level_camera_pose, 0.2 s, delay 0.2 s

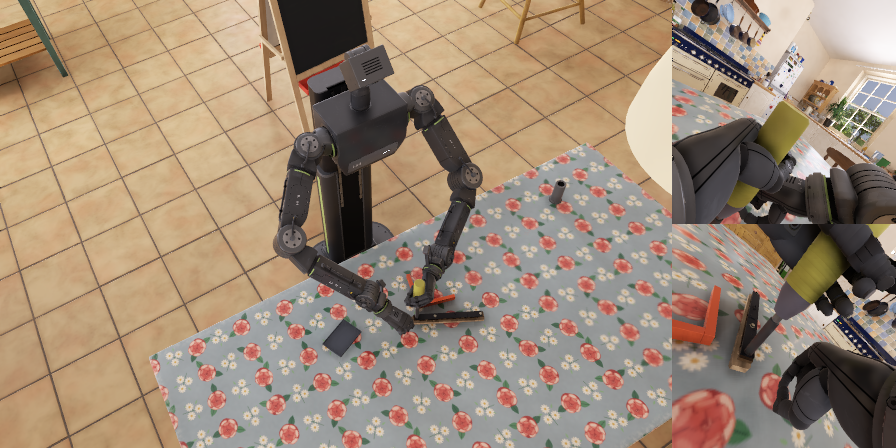R 113 1716 857, 13 99 -6, 89 -14 -43, 0, tips 14 34 90, 16 42 91, 5 38 53, -9 36 47, -19 35 43. L 121 1582 886, -90 18 -41, -40 11 91, 0, tips 15 -40 99, 18 -43 106, 4 -33 100, -10 -38 103, -23 -43 92. Base. Camera 2513, -5 80 60, 100 6 0
R528929464513599494589486457000t500500500i500500500m500500500r500500500l500500500 L530895472410518459460511591000t500500500i500500500m500500500r500500500l500500500 B500500500

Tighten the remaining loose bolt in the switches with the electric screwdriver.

Rt501505498i501496498 L530896472410517459460510591000t503477485i497524487m500501499l501502499
